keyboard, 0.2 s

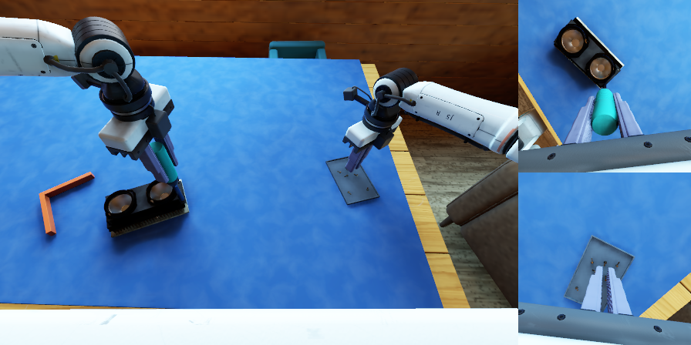R 263 569 409, 0 100 0, 84 0 54, 9. L -196 434 303, 0 100 0, 28 0 96, 33. Base. Head 0 56. Camera 605, 0 83 56, 100 0 0

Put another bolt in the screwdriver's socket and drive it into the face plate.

L> d2 w1 x33
